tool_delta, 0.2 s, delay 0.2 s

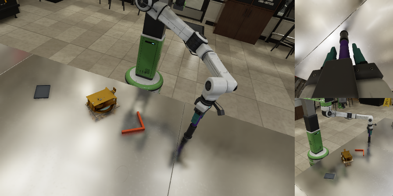R 385 687 628, 0 100 -1, 71 1 71, 52. Base. Camera 846, 12 68 73, 99 -17 0

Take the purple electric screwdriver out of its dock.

R501501505500500500460
